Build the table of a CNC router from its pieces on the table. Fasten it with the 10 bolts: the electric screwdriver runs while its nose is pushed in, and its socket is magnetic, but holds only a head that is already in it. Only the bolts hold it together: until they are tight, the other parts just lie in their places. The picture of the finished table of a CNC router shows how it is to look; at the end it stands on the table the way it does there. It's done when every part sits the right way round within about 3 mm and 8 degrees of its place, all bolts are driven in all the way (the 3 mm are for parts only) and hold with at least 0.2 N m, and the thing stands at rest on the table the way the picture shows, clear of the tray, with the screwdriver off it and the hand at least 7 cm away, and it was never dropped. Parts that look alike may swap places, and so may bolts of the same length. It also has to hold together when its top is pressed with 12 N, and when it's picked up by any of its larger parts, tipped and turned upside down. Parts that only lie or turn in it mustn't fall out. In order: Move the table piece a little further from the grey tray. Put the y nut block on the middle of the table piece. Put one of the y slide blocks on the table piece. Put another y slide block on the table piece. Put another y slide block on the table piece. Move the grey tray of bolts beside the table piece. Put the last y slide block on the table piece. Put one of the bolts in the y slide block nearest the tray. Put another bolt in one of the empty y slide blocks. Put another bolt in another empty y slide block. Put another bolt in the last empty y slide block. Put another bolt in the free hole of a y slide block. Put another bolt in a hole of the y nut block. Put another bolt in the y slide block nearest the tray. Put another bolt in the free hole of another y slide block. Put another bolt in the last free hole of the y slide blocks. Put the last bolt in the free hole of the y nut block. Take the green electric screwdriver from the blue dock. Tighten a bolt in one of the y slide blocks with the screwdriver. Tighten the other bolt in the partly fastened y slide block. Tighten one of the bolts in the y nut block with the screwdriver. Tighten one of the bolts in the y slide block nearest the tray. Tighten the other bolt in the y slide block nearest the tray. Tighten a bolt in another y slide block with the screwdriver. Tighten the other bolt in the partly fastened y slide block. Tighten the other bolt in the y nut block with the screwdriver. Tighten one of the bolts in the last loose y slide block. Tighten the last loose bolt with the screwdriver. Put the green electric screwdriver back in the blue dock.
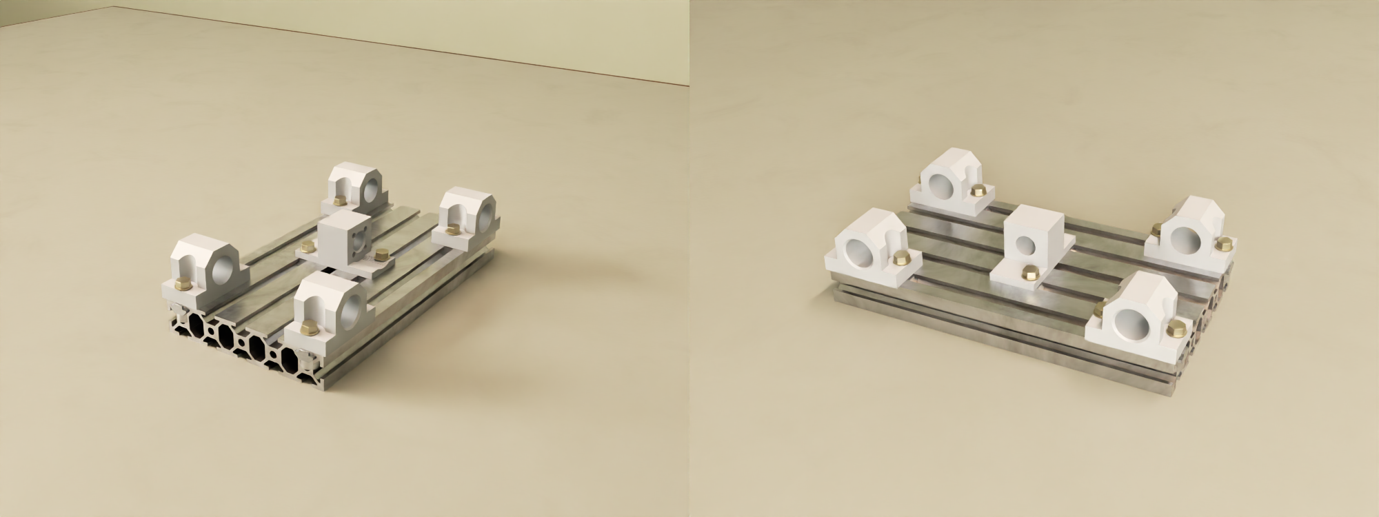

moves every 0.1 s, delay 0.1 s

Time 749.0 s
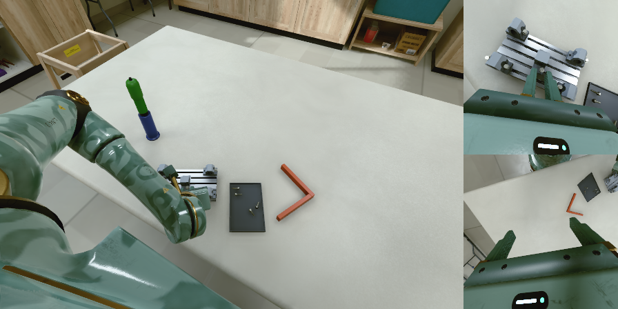C552 R578537277499600501413499549110e620501221 L469644333483572568597502522017e424571329

hold
hold
hold
hold
hold
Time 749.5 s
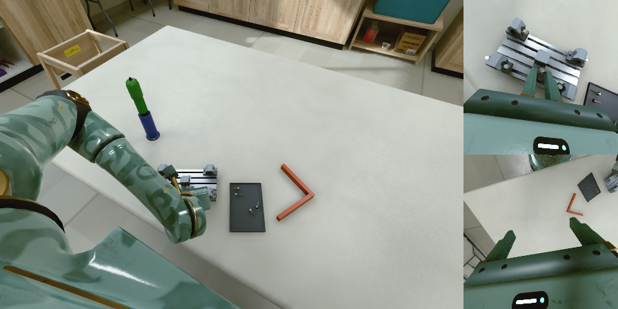C552 R578537277499600501413499549110e620501221 L469644333483572568597502522017e424571329

hold
hold
hold
hold
hold
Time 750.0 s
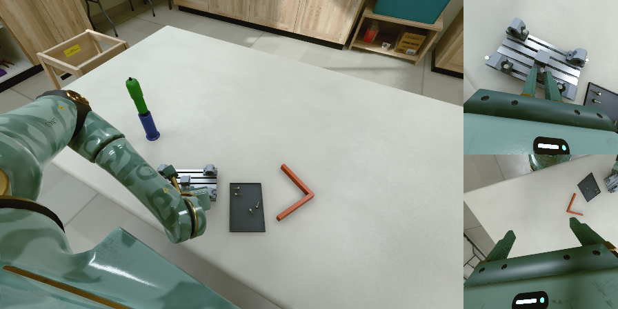C552 R578537277499600501413499549110e620501221 L469644333483572568597502522017e424571329

hold
hold
hold
hold
hold
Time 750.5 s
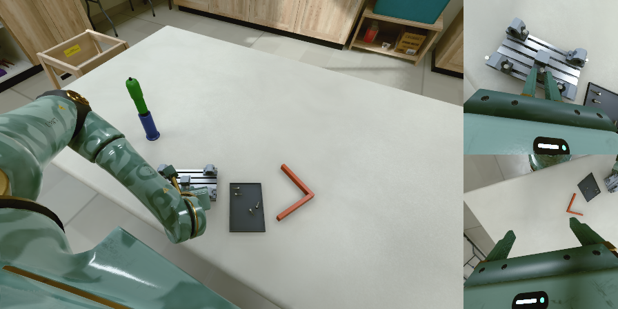C552 R578537277499600501413499549110e620501221 L469644333483572568597501522017e424571329

hold
hold
hold
hold
hold
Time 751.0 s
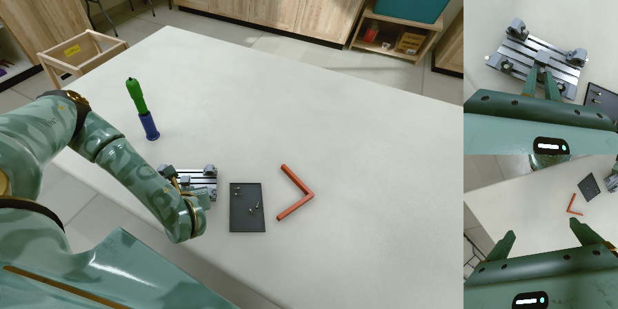C552 R578537277499600501413499549110e620501221 L469644333483572568597501522017e424571329

hold
hold
hold
hold
hold
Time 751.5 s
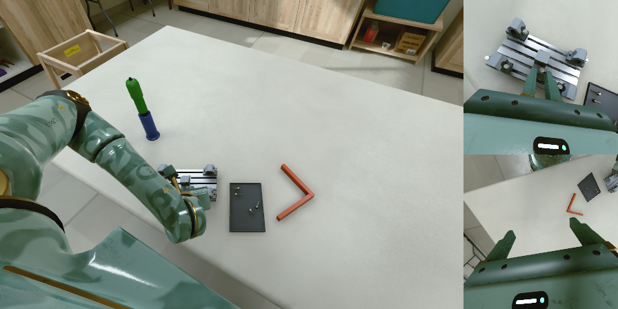C552 R578537277499600501413499549110e620501221 L469644333483572568597501522017e424571329

hold
hold
hold
hold
hold
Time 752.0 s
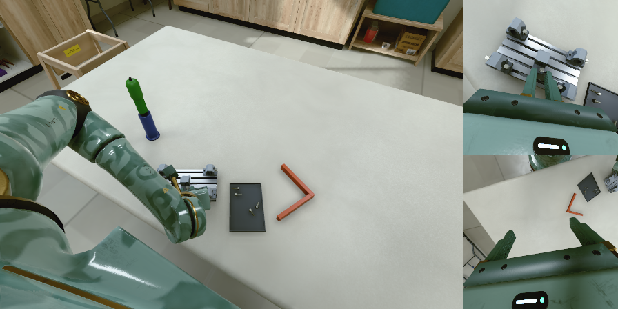C552 R578537277499600501413499549110e620501221 L469644333483572568597501522017e424571329

hold
hold
hold
hold
hold
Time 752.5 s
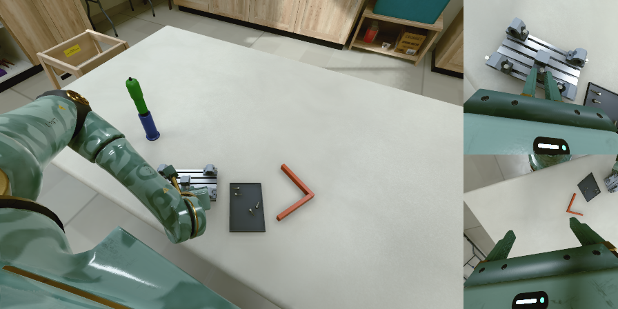C552 R578537277499600501413499549110e620501221 L469644333483572568597501522017e424571329

L500495499
L501488496
L502484494497497498500
L504483493493492494500
L507487494489487491500
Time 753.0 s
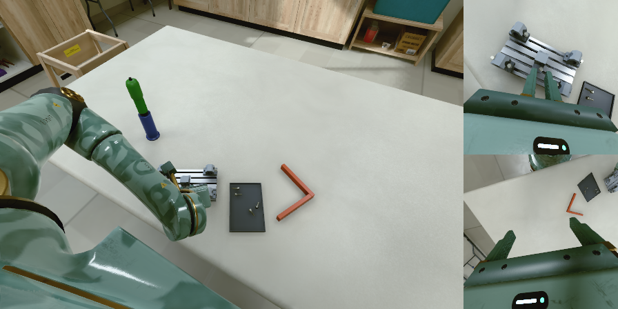C552 R578537277499600501413499549110e620501221 L470638331483575565597500525017e422569330

L509493495486484488496
L513495497485482486500
L517495498485482486500
L519495499485482485500
L519495500485482485500
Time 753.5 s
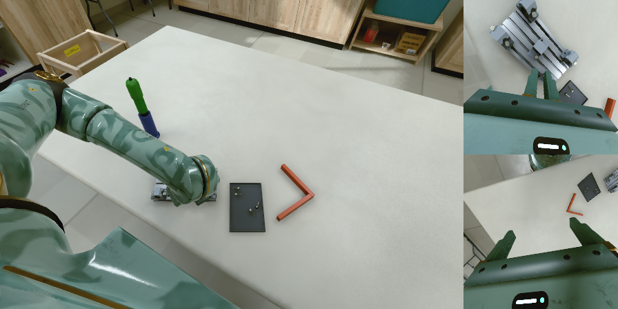C552 R578537277499600501413499549110e620501221 L477635329489593535580488559013e418562331

L519496500485482484500
L519498500486482484500
L520499500487481483500
L521499500488481483500
L521498501488481482500
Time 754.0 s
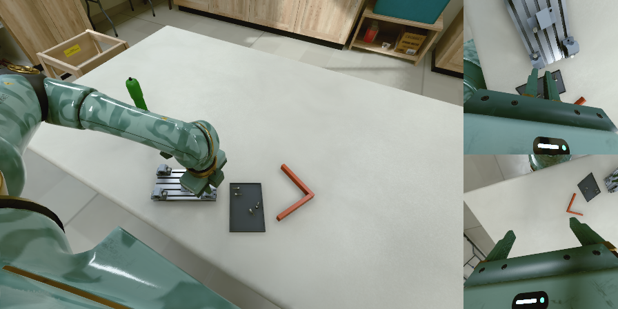C552 R578537277499600501413499549110e620501221 L488634329511599510549486586013e413560329

L520499502489481482500
L519501502490481482500e490500495
L519501502490481481500
L519502504491481481500
L518503505493481481500
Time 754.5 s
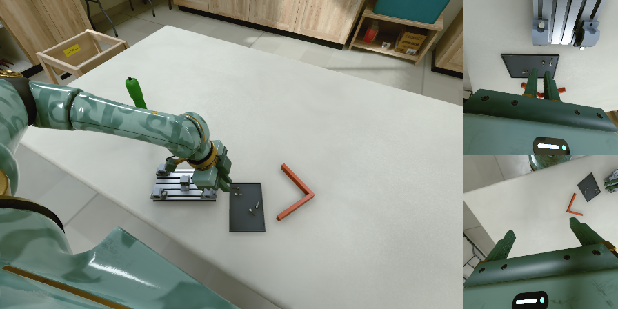C552 R578536275499600501412499548110e621500219 L498633328542591501510494599013e407560322

L515506504494482483500
L511508502496485486500
L506512501498491491500
L502515499
L500512499500499498500
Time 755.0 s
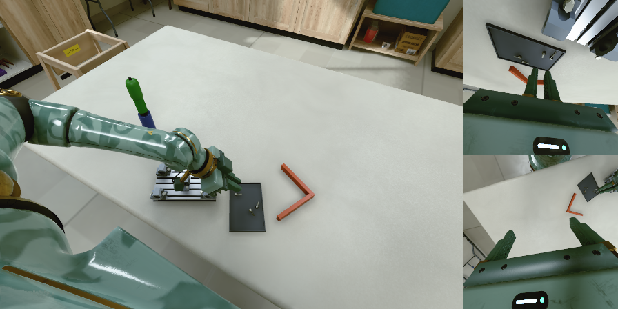C552 R578536275499600501412499548110e621500219 L503638329559580507487501599013e405565318

hold
hold
hold
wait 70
L500503499
L501508499500501501500
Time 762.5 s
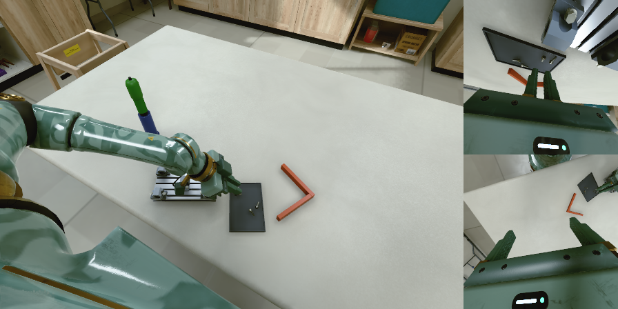C552 R578536275499600501412499548110e621500219 L503640329560580508486501599013e405567317

L501512499
L502514500501501501500
L502514500
L501511499
L500507499
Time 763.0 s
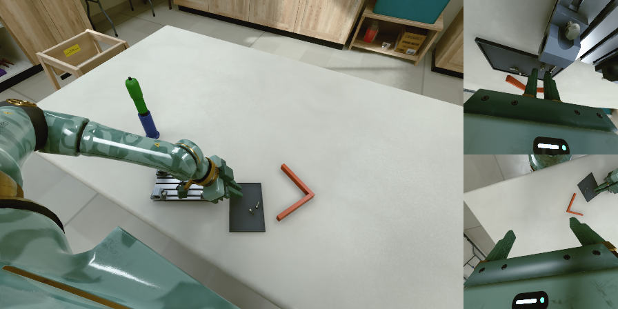C552 R578536275499600501412499548110e621500219 L504647329559580507488500599013e408571317

hold
hold
L499500500500500500487
hold
hold
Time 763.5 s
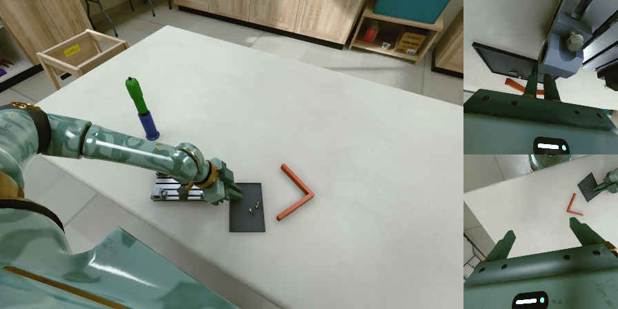C552 R578536275499600501412499548110e621500219 L504648329559580507488500599008e408571317

hold
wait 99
L501495500
L501487500
L499481500498497504500
L496481501495492508500
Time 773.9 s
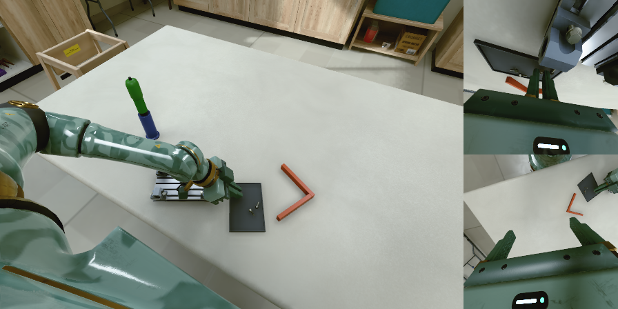C552 R578536275499600501412499548110e621500219 L504645329558581508487500599008e407569318

L492484503492486512500
L488487505489482516500
L484488506488481518500
L481487507487481519500
L478486506487481518500
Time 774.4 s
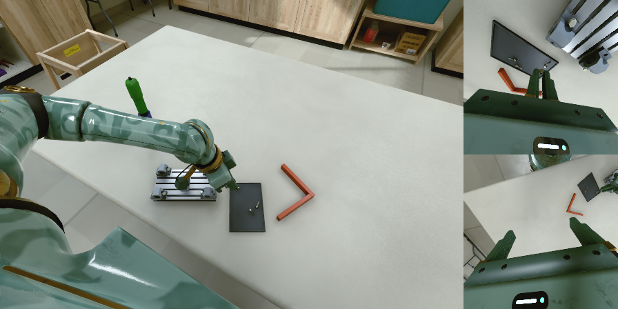C552 R578536275499600501412499548110e621500219 L498636331533594505457510590008e411564323

L477486506486481518500
L476487506486481518500
L475488507485480517500
L474491507484481517500
L473494507483482517500
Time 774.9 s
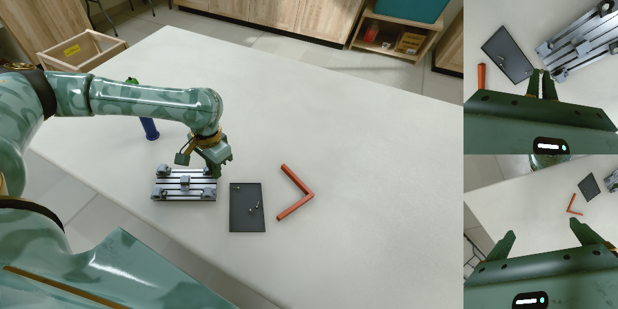C552 R578536275499600501412499548110e621500219 L486630334507599488427513568008e414558327

L473498508483482516500
L472503508482482516500
L473509508481483514500
L473513509480484513500
L477515508481487511500
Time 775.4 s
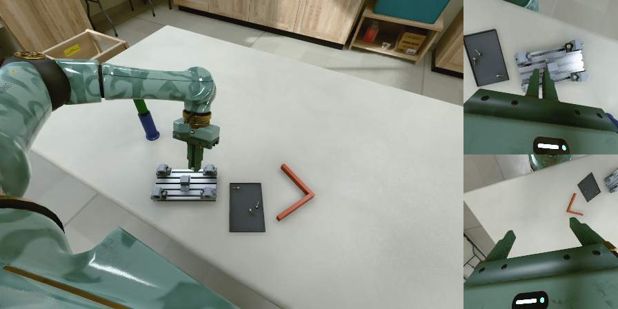C552 R578536275500600501412499548110e621500219 L470630338489586450406506532008e421557330

L482518505483490509500
L489519503490494505500
L495517502497497502500
L498511500
hold
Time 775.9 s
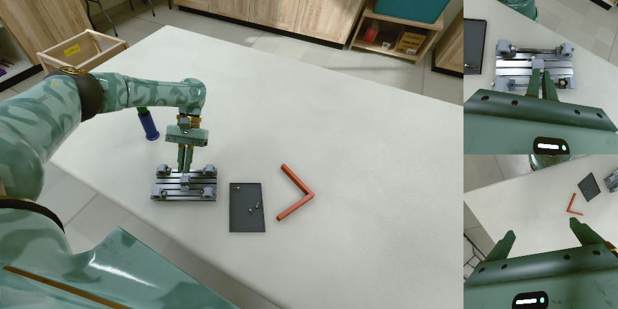C552 R578536275499600501412499548110e621500219 L463639340489572431402502518008e430563330

L500501500
hold
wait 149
L499500500
L499501501
hold
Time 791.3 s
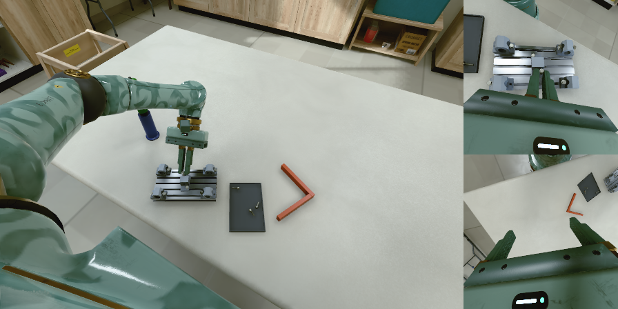C552 R578536275499600501412499548110e621500219 L463640340488572432402502518008e430564330

L500501499
L500501499
L501501500
L500500500
hold
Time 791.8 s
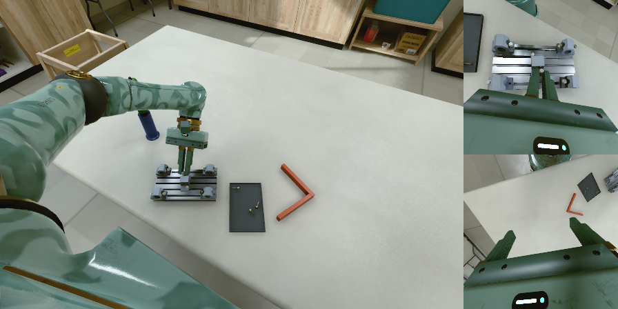C552 R578536275499600501412499548110e621500219 L463641340488572432402502518008e431565330

hold
L500500499
L501500499
L502499499
hold
L501499500
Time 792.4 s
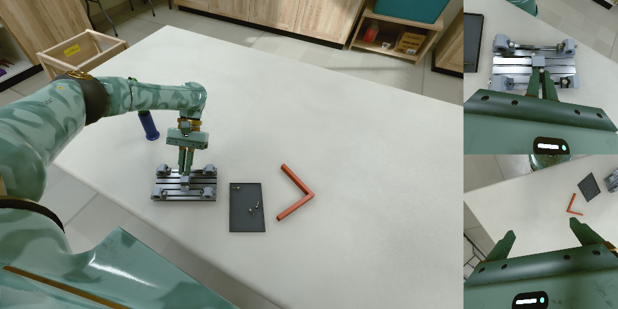C552 R578536275499600501412499548110e621500219 L463641340488572432402502518008e431565330

L500500501
L499500501
hold
L498500500
L499501500
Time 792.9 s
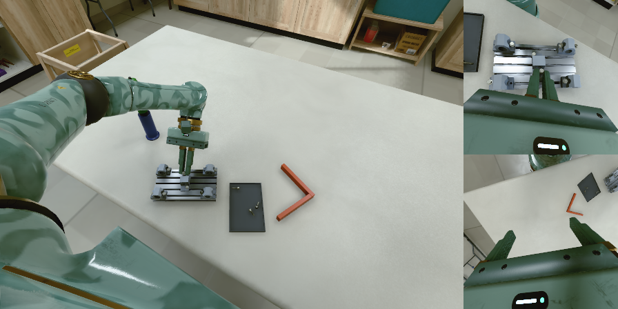C552 R578536275499600501412499548110e621500219 L463641341488572432402502518008e431565330

hold
L500500500
L500500500
L500501499
L500502499
hold
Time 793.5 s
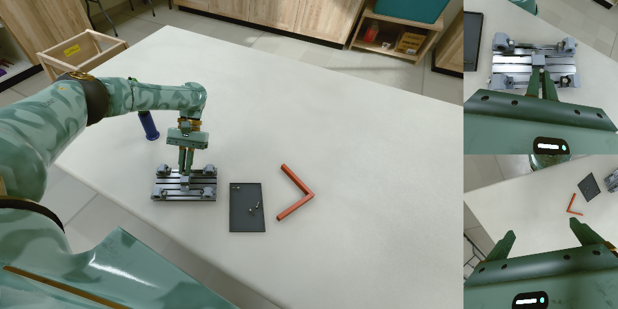C552 R578536275499600501412499548110e621500219 L463642341488572432402502518008e432565330

hold
hold
hold
hold
hold
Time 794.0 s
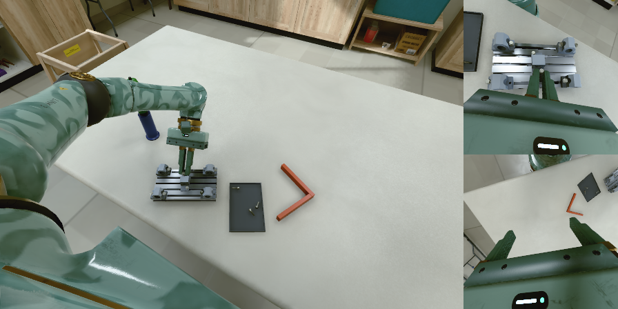C552 R578536275499600501412499548110e621500219 L463642341488572431402502518008e432565330

hold
hold
hold
hold
hold
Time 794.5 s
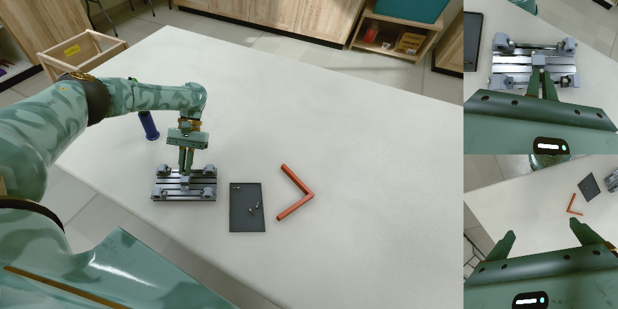C552 R578536275499600501412499548110e621500219 L463642341488572431402502518008e432565330

hold
hold
hold
hold
hold
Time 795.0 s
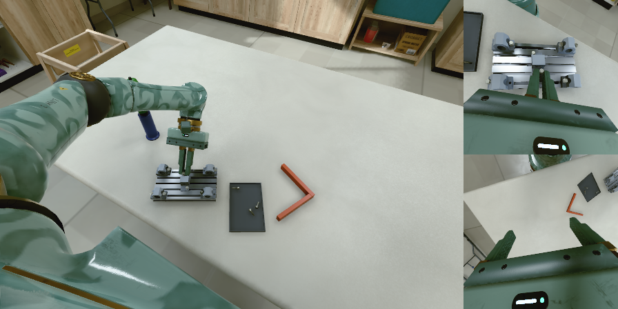C552 R578536275499600501412499548110e621500219 L463642341488572431402502518008e432565330

hold
hold
hold
hold
hold
